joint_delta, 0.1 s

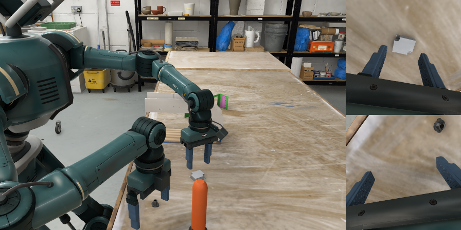R joints 58 50 -64 111 -108 98 -96, 422 -223 67, 0 0 -100, 49 87 0, 110. L joints 86 6 -99 61 -90 80 -1, 543 10 60, 0 0 -100, -83 -55 0, 56. Torso joints 331. Base. Camera 509 -793 560, -5 92 -39, 100 6 0

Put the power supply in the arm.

L497499499498498497497500 B500500500
